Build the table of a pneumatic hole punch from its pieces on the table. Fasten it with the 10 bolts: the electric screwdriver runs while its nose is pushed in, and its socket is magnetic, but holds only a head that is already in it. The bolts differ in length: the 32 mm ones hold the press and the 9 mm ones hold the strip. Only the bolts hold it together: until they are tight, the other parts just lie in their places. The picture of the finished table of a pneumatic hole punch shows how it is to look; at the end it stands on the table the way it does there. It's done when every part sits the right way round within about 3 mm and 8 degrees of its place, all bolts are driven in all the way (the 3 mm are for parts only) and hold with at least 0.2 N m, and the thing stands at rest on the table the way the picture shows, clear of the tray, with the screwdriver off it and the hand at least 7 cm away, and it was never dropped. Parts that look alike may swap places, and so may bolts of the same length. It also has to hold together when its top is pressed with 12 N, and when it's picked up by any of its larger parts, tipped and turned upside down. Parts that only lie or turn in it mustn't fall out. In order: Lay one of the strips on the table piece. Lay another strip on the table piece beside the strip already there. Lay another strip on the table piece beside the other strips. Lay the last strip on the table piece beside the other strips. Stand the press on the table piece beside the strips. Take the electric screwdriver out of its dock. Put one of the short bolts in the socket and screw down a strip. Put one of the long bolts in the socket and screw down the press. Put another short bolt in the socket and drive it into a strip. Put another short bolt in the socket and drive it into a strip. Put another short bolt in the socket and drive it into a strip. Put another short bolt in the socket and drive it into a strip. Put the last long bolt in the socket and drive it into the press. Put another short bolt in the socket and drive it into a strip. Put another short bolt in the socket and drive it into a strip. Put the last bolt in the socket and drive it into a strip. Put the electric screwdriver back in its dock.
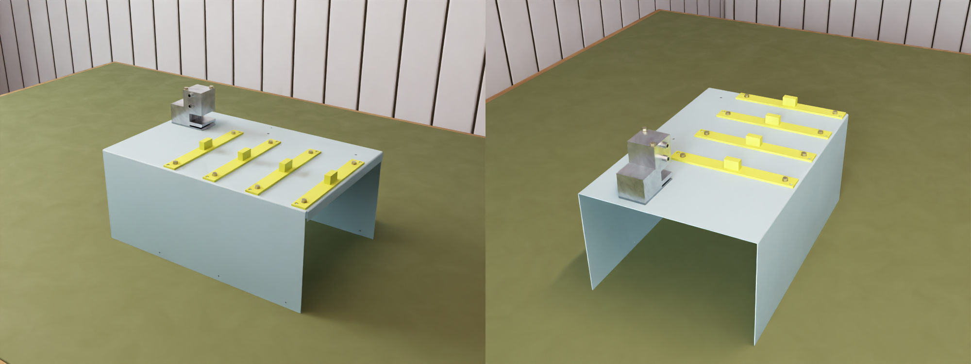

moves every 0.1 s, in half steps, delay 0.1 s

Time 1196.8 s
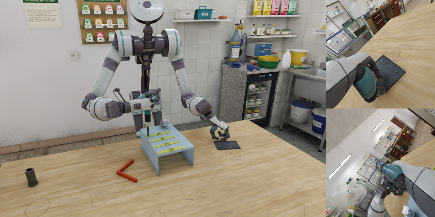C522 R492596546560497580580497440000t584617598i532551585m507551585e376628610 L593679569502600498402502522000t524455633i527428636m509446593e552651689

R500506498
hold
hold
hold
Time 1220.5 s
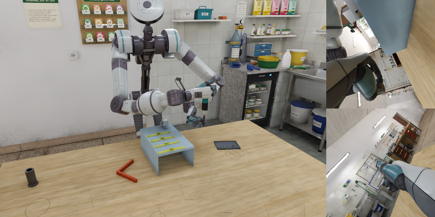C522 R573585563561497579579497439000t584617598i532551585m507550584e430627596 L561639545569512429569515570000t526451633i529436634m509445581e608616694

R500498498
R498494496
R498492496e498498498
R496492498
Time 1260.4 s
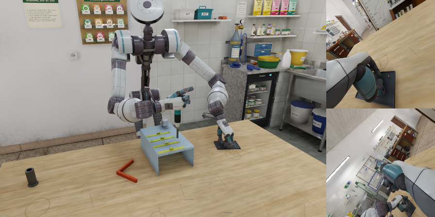C522 R532589531561496579579497439000t584617598i532550584m507550584e423628597 L597682556501600495448505585000t524455633i527428636m509446593e610613693

L500504498
L500502500
hold
hold
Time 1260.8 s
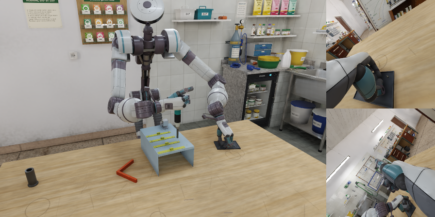C522 R532589531561496579579497439000t584617598i532550584m507550584e423628597 L597683556501600494448505586000t524455633i527428636m509446593e610614693

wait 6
L500502500
hold
L500504500
Lt500499500i500502500
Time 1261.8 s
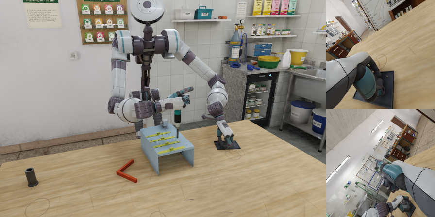C522 R532589531561496579579497439000t584617598i532550584m507550584e423628597 L597683556501600494448506586000t524455633i527429636m509446593e610614693

L500504502t500496500i501505500
L498504502
Lt500496500i500504500
Lt500501500i499500500
Lt500499499i500502499m500500499
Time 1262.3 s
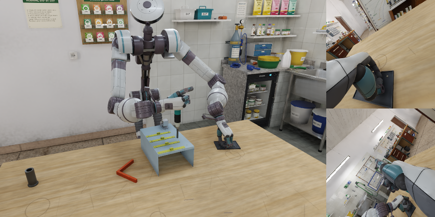C522 R532589531561496579579497439000t584617598i532550584m507550584e423628597 L597683556501600494448506586000t524451633i528433635m509446593e610614693

Lt501496498i501505498m500501496
L500502500t501494497i501506497
Lt501495498i501504498m500500496
Lt501498499i500502499m500500496
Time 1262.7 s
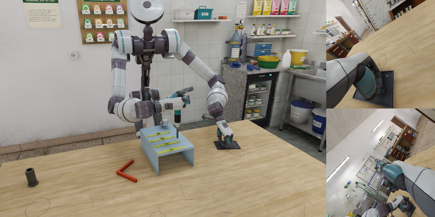C522 R532589531561496579579497439000t584617598i532550584m507550584e423628597 L597684556501600494448506586000t524451632i528435634m509447590e610614693

Lm500500496
Lm500499497
hold
Lm500499500e449560515
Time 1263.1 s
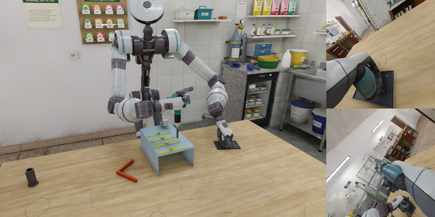C522 R532589531561496579579497439000t584617598i532550584m507550584e423628597 L597684556501600494448506586000t524451632i528435634m509446585e610614693

hold
hold
Lm500500499
L500500500m500500498
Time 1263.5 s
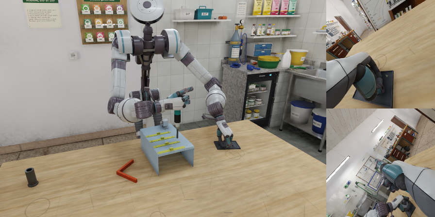C522 R532589531561496579579497439000t584617598i532550584m507550584e423628597 L597684556501600494449505586000t524451632i528435634m509445585e603622695

L500496502m500500497
L500488500
L500486500m500500498
L500488500
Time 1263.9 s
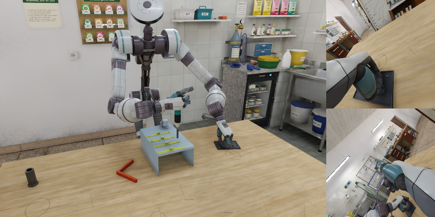C522 R532589531561496579579497439000t584617598i532550584m507550584e423628597 L597683556501600494448505586000t524451632i528435634m509445582e604621696

hold
L500498500
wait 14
Lt500498499
hold
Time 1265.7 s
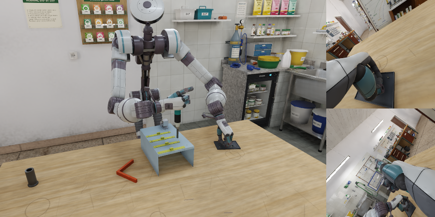C522 R532589531561496579579497439000t584617598i532550584m507550584e423628597 L597681556501600494448506586000t524451632i528435634m509445581e604621695

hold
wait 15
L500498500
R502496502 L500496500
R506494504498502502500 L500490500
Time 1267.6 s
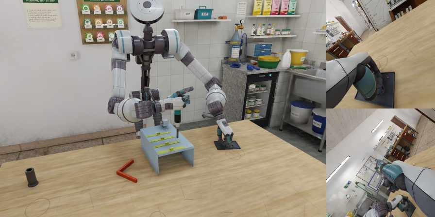C522 R532589531561496579579497439000t584617598i532550584m507550584e423628597 L597681556501600494448506586000t524451632i528435634m509445581e604621695

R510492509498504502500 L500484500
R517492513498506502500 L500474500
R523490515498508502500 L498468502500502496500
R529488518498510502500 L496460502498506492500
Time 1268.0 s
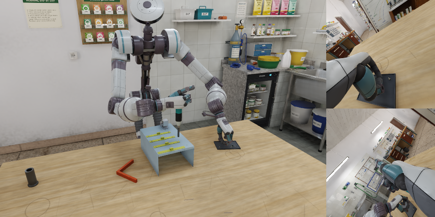C522 R535588532563496578578497437000t584617598i532550584m507550584e423629598 L597677556501600494449506586000t524451632i528435634m509445581e605620695

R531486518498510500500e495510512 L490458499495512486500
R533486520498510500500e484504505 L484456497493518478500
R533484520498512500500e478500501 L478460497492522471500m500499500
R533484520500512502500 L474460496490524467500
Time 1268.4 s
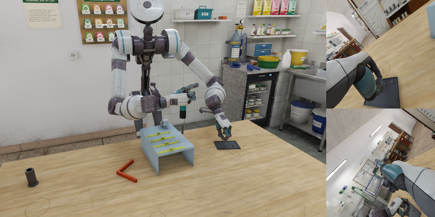C522 R542586536568497573573497432000t584617598i532550584m507550584e423631600 L595669555513599490458514590000t524451632i528435634m509445581e607618696

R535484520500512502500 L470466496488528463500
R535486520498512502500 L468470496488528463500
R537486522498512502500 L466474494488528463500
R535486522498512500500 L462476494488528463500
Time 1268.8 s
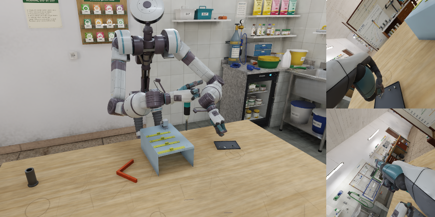C522 R549583539574497568567497426000t584617598i532550584m507550584e422632601 L590662554534591478481529594000t524451632i528435634m509444581e608617698

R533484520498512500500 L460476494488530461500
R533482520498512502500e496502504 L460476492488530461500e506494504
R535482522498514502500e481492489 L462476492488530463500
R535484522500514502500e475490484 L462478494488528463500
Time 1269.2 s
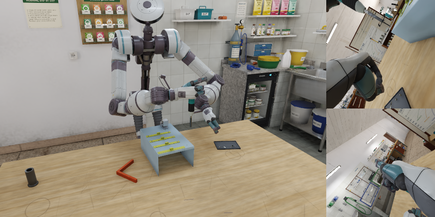C522 R556580543579497561561497421000t584617598i532550584m507550584e424633603 L583656551551577463509538592000t524451632i528435634m509444581e609616700

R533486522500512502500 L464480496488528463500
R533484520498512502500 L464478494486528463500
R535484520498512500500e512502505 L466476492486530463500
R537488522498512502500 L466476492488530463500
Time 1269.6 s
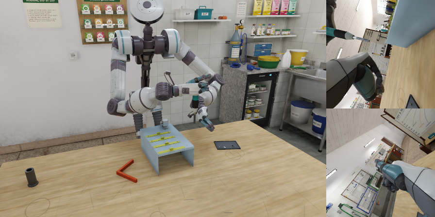C522 R563577547584497554554497416000t584617598i532550584m507550584e422633602 L576651549560559446537540584000t524451632i528435634m509444581e610616701

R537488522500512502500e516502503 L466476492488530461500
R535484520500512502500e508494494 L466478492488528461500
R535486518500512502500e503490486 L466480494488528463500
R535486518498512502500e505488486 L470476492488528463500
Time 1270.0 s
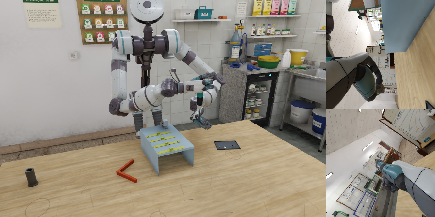C522 R571574551588496547547497412000t584617598i532550584m507550584e425633602 L569645547561537430563532571000t524451632i528435634m509444581e611614701

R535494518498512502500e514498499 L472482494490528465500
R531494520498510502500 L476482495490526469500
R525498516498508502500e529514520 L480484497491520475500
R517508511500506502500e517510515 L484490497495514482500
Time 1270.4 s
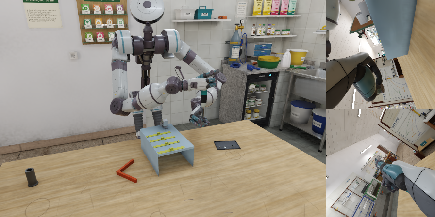C522 R578573554591497541541497409000t584617598i532550584m507550584e427632602 L563641545553518417580520556000t524451632i528435634m509444581e613612702

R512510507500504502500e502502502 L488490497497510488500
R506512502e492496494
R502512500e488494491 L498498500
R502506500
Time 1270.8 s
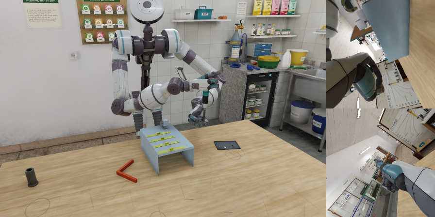C522 R580576555592497539539497408000t584617598i532550584m507550584e429633603 L561639545549513414585515551000t524451632i528435634m509444581e613611702

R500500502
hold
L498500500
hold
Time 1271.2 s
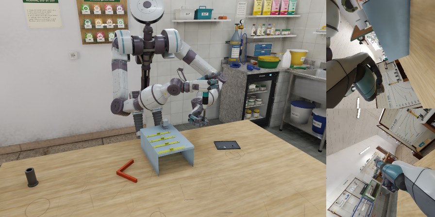C522 R580576555592497539539497408000t584617598i532550584m507550584e428633603 L561639545549513414585515551000t524451632i528435634m509444581e613611702

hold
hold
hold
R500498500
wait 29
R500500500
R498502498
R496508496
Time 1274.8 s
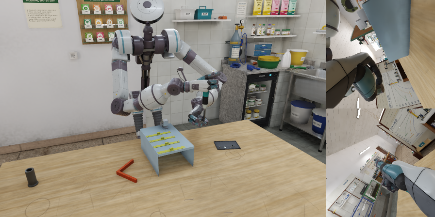C522 R580576555592497539539497408000t584617598i532550584m507550584e428633603 L561639545549513414585515551000t524451632i528435634m509444581e613611701

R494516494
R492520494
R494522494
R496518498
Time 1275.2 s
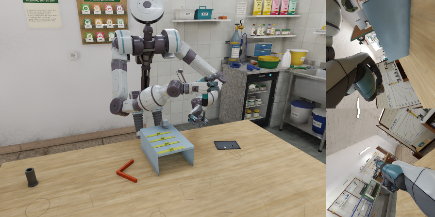C522 R579579554592497539539497408000t584617598i532550584m507550584e426633603 L561639545549513414585515551000t524451632i528435634m509444581e613611701

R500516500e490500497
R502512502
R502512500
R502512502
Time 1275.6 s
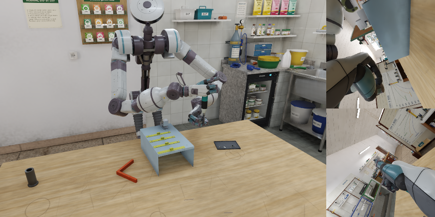C522 R579583554592497539539497408000t584617598i532550584m507550584e424633602 L561639545549513414585515551000t524451632i528435634m509444581e613611701

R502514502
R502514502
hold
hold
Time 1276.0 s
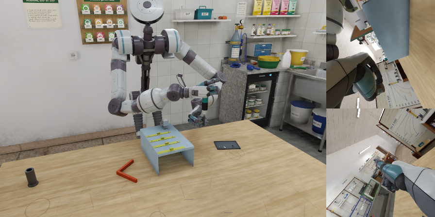C522 R579585554592497539539496408000t584617598i532550584m507550584e424633602 L561639545549513414585515551000t525451632i528436634m509444581e613611702

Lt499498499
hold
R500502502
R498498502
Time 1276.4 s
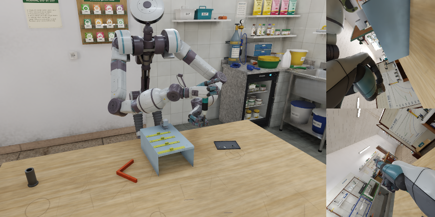C522 R579585554592498539539496408000t584617598i532550584m507550584e424633602 L561639545549513414585515551000t527451632i528436633m509444581e613611701

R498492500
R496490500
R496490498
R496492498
